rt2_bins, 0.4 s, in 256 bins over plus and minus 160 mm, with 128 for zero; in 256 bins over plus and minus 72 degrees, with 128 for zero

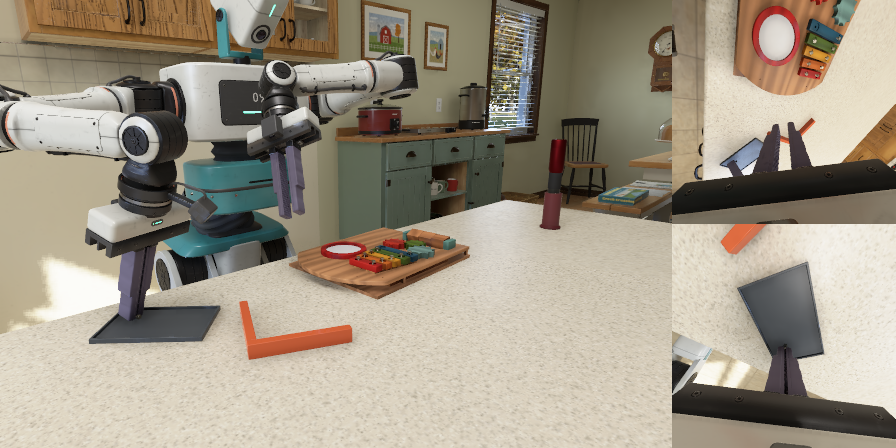R 397 -394 18, -31 -13 -94, 40 -92 0, 2. L 444 -137 133, 49 -27 -83, 82 45 34, 15. Base. Camera 1026 -543 283, -73 63 -25, 66 75 -2

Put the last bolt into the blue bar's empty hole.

0 133 137 161 136 128 135 249 128 128 128 128 128 128 225 128 128 128
